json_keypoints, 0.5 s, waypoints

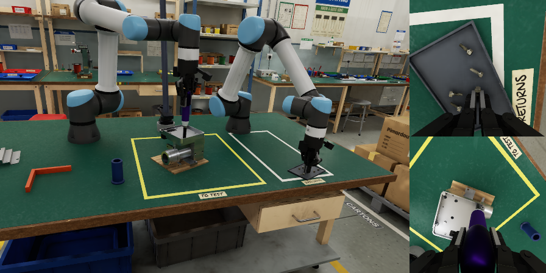R 451 -14 290, 0 0 -100, 71 -71 0, 34. L 609 486 28, 0 0 -100, 100 -9 0, 3. Camera 1445 -292 544, -88 32 -36, 32 95 7
{"right": {"points": [450.8, -13.5, 410.1, 431.5, 5.0, 290.1, 469.6, -32.8, 290.1]}, "left": {"points": [609.0, 485.6, 148.2, 620.6, 485.0, 28.2, 597.8, 487.1, 28.1]}}

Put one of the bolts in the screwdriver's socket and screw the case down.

{"right": {"points": [450.8, -13.4, 405.6, 435.0, 1.6, 285.6, 466.1, -29.4, 285.6]}, "left": {"points": [608.9, 485.6, 147.4, 619.1, 485.1, 27.4, 599.2, 486.9, 27.4]}}
